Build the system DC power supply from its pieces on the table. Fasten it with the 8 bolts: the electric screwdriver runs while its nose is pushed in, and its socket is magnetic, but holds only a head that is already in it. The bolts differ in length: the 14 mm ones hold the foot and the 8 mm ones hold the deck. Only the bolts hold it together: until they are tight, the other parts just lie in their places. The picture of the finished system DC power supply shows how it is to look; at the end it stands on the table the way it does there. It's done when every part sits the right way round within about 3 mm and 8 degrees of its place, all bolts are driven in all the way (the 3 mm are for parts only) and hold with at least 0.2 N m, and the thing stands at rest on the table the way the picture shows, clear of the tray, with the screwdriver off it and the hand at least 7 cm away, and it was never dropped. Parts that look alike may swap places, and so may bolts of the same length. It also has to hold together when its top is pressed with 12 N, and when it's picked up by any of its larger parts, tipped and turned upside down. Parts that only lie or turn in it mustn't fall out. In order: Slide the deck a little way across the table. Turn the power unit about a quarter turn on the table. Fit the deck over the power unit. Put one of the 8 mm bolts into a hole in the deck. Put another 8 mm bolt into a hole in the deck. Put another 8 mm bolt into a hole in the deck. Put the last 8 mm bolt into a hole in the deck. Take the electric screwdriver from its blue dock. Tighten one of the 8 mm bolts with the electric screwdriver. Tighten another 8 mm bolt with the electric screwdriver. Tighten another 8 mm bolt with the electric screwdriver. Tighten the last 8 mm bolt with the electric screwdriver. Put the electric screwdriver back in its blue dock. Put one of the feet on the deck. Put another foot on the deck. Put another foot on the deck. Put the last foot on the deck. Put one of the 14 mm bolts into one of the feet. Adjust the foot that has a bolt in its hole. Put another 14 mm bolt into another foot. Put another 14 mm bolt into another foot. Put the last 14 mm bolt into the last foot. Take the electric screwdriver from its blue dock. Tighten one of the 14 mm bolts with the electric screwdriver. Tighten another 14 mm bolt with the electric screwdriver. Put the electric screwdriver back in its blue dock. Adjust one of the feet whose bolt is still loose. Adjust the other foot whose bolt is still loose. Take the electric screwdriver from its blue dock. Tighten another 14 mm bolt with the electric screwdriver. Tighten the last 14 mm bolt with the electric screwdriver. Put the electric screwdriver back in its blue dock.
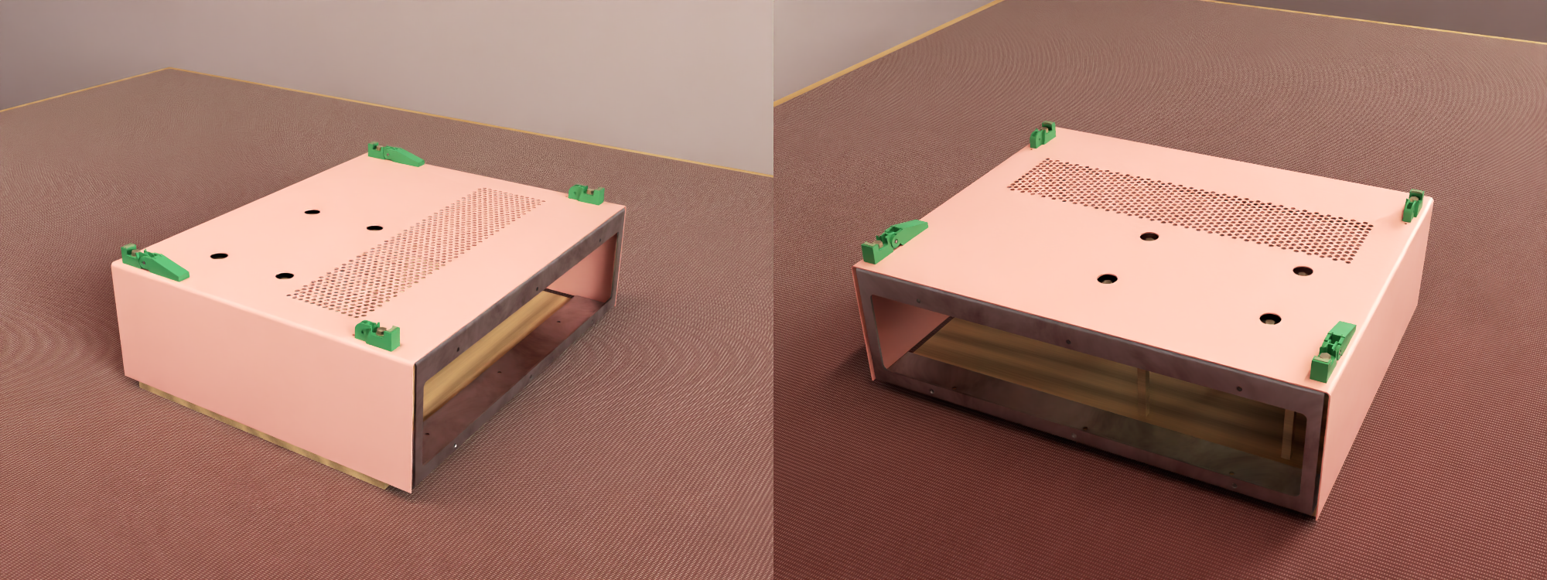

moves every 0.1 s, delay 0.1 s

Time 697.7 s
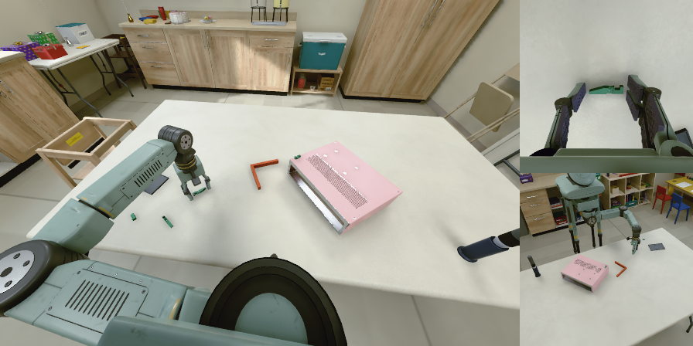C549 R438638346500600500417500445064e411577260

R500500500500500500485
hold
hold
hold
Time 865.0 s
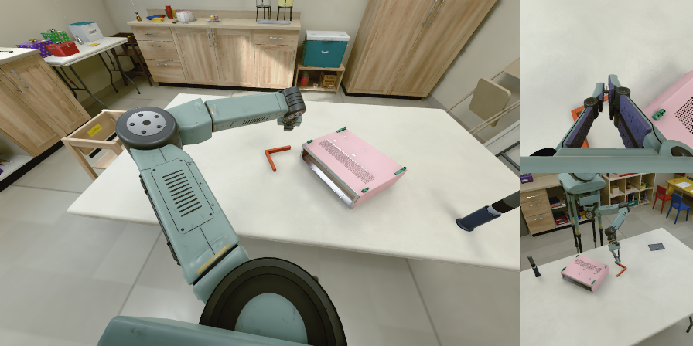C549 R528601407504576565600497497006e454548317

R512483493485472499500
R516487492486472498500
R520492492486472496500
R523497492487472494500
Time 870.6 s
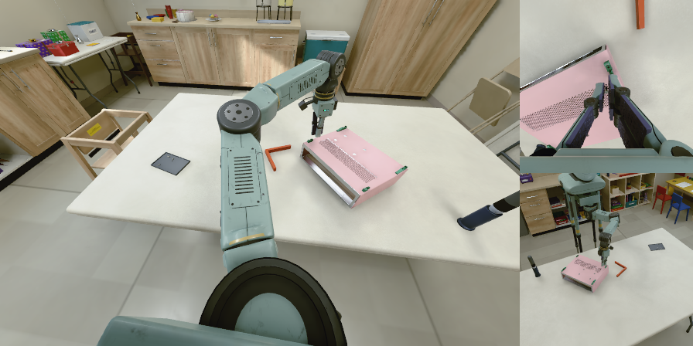C549 R555604395511599501495500600006e485556332

R484505502
R487506501
R493506500
R499505500
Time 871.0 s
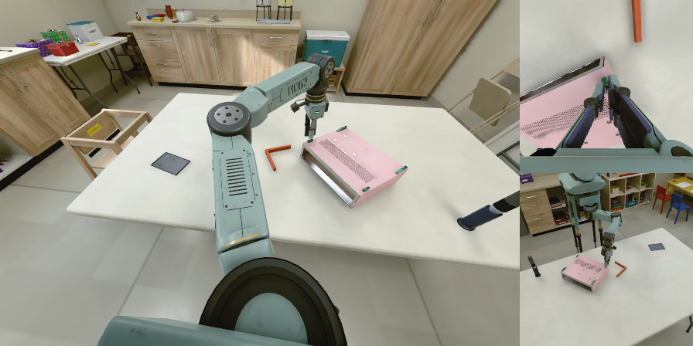C549 R550607396511599501495500600006e481557331

R501503500
R500501500
hold
hold
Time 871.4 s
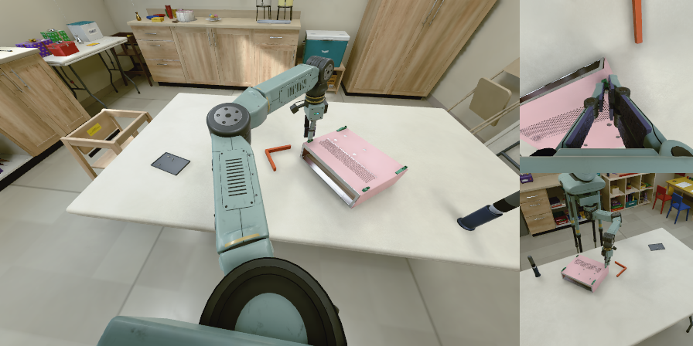C549 R550608396511599501495500600006e481558331

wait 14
R500501500
hold
R500502500
R500502500
R500503500
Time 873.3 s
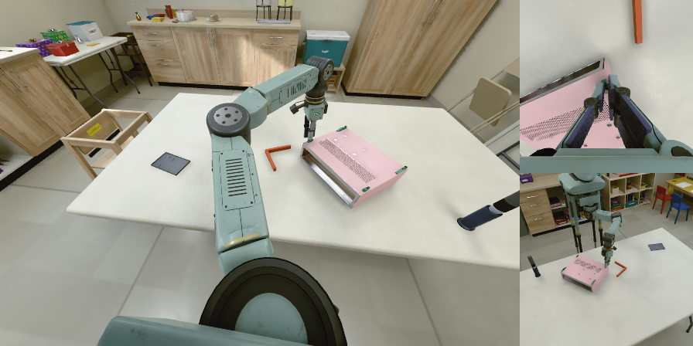C549 R550608396511599500495500600006e481558331

R500503500
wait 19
R500502500
R499500500
hold
hold
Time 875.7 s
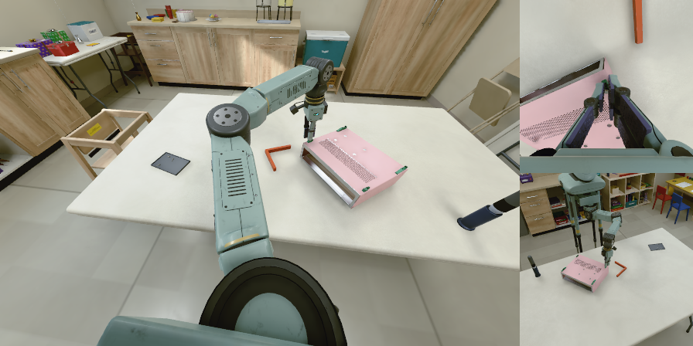C549 R549608396511599501495500600006e480558331

R500501500
R500502500
R500503500
R500503500
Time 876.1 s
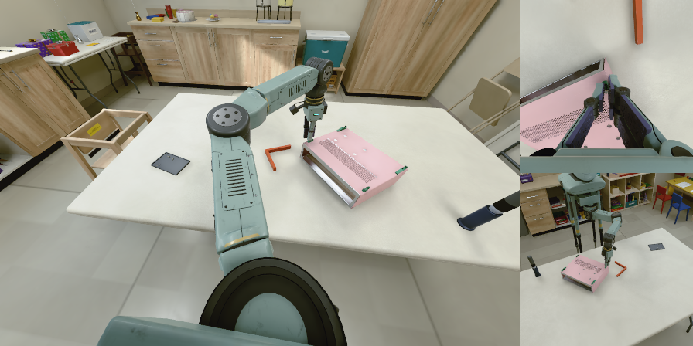C549 R549609396511599500495500600006e480558331

hold
hold
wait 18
R500501501
hold
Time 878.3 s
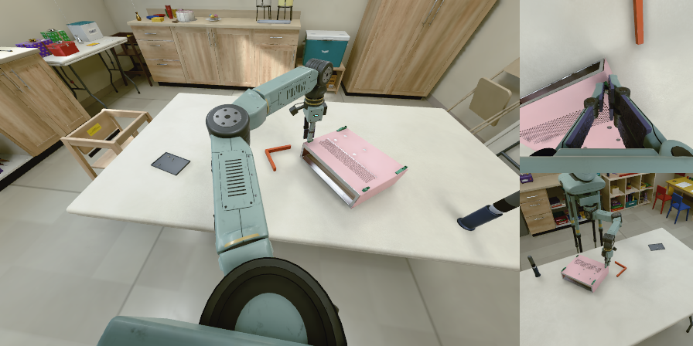C549 R549610396511599501495500600006e480559331

R501500500
hold
hold
hold
hold
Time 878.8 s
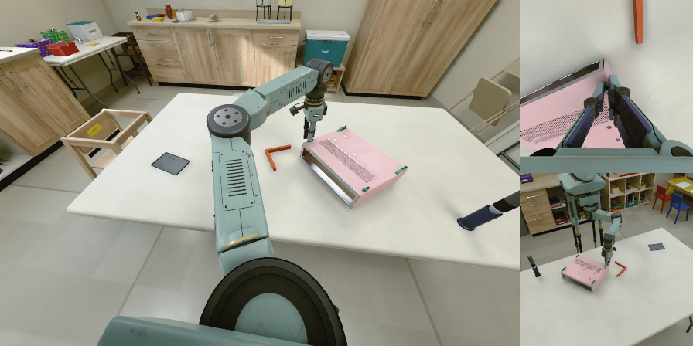C549 R550610396511599501495500600006e481559331

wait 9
R500500500500499500514
R500500499500499500507
R500500499500500500500
hold
R500498500500500500507
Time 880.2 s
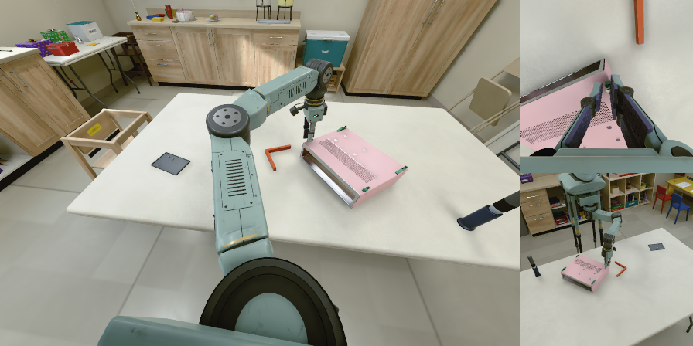C549 R550610396511599501494500600013e480559331

R500495500
R500492500500500500513
R500492500
R500493500
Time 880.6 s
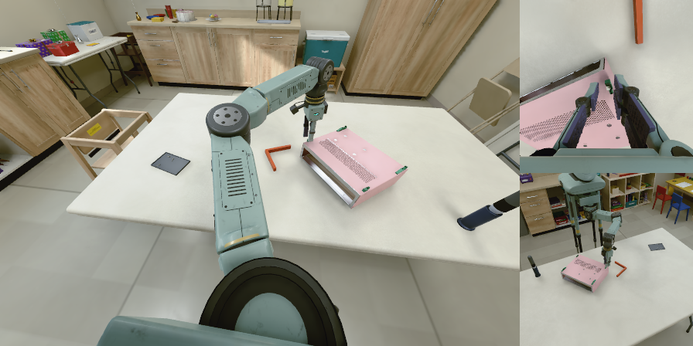C549 R550607396511599501494500600026e481557331

hold
hold
hold
hold
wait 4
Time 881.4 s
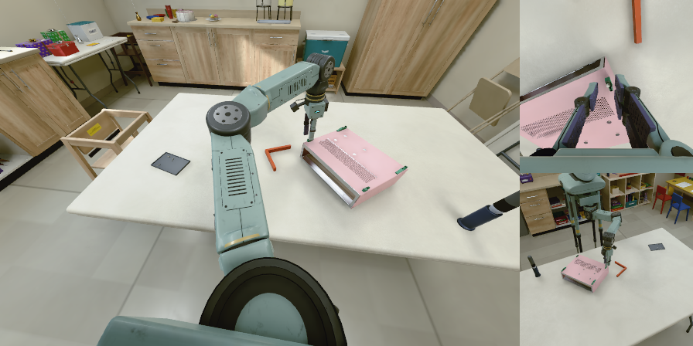C549 R550606396511599501494500600026e481557331

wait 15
R500500500500501500504
R500500500500506500500
R500500500500513500500
R501501500500521501500
R501501500501528501500
